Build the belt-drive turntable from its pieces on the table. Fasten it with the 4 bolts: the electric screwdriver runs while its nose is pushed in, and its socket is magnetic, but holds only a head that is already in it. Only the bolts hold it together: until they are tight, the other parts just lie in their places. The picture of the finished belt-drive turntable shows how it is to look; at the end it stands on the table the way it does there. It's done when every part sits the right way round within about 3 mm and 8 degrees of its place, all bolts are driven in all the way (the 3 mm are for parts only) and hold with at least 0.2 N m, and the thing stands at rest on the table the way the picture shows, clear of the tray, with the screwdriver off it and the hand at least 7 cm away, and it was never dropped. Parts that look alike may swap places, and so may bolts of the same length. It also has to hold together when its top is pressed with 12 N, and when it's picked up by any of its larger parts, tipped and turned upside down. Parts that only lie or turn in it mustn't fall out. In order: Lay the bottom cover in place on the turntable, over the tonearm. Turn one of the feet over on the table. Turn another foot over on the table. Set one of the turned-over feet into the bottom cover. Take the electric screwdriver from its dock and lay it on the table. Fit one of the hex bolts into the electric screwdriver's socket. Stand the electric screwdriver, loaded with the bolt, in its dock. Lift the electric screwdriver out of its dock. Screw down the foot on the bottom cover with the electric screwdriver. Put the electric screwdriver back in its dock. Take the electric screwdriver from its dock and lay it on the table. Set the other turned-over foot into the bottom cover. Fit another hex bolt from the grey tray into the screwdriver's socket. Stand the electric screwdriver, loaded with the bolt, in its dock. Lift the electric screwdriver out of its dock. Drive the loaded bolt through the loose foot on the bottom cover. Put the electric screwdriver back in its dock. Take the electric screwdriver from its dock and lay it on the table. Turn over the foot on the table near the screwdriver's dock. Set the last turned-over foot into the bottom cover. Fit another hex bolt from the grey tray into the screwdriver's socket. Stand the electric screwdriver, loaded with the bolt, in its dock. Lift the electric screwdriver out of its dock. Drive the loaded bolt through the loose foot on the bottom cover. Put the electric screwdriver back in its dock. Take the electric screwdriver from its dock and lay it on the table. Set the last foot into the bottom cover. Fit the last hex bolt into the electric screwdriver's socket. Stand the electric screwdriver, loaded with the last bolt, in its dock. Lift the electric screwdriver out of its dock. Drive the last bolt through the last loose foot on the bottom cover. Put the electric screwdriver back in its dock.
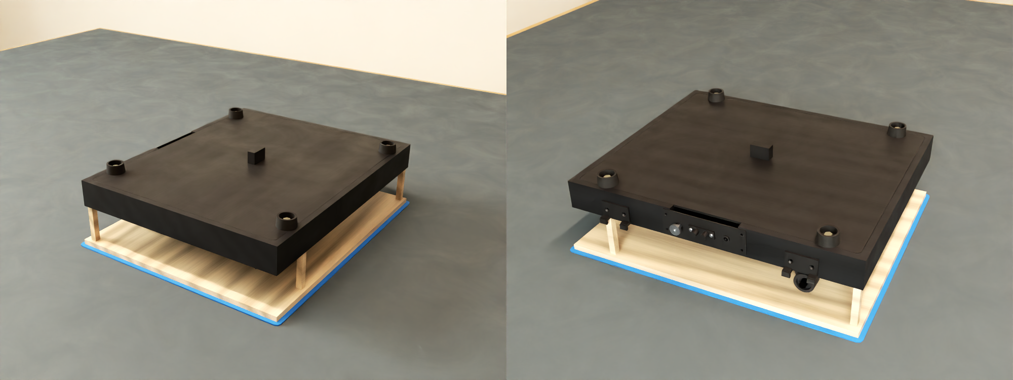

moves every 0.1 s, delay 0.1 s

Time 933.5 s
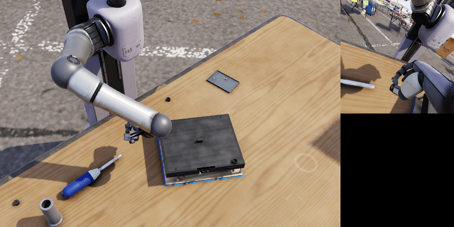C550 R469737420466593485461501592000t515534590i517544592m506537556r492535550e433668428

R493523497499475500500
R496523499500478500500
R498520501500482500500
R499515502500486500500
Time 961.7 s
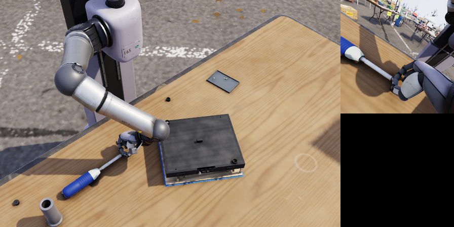C550 R464751417473593474433501574000t515533591i516543592m506537556r492535550e434672426

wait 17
R500499500
hold
R499499500
R499500501
R499500501
hold
hold
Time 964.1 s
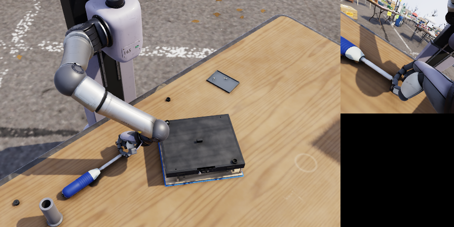C550 R464751417473593474433501574000t515533591i516543592m506537556r492535550e434672426

R500501500
hold
R500501501
Rt501503498
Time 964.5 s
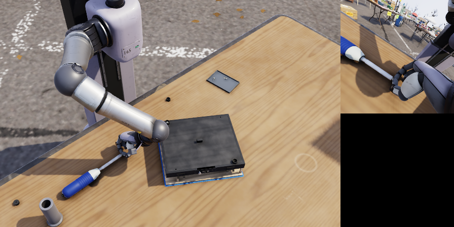C550 R464752417473593474433501574000t515533591i516543592m506537556r492535550e434673426

hold
R500500501
hold
hold
